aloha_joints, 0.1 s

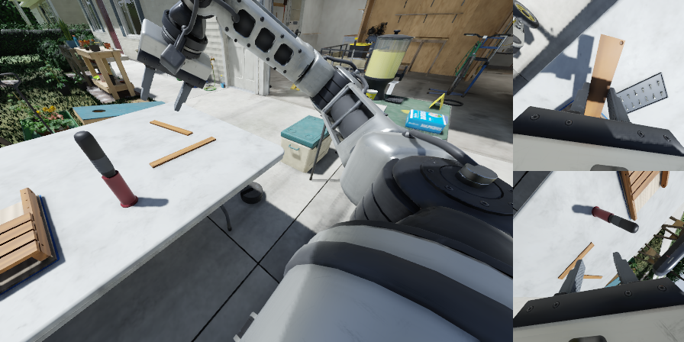R joints 92 56 -59 106 -93 86 -104, 502 -214 303, 55 29 -78, 29 81 51, 52. L joints 92 53 -86 46 -93 94 123, 526 506 112, 0 0 -100, 76 65 0, 32. Torso joints 301. Base. Head -48 40. Camera 96 -63 424, 51 -57 -64, -74 -67 0
[1.597, 0.926, -1.508, 0.797, -1.620, 1.643, 2.151, 0.29, 1.610, 0.981, -1.023, 1.853, -1.631, 1.501, -1.809, 0.47, 0.301, 0.000, 0.000, 0.000, -0.839, 0.699]

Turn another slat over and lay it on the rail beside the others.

[1.597, 0.842, -1.507, 0.728, -1.623, 1.640, 2.131, 0.00, 1.606, 1.037, -1.008, 1.876, -1.613, 1.519, -1.803, 0.47, 0.301, 0.002, 0.000, 0.010, -0.837, 0.699]
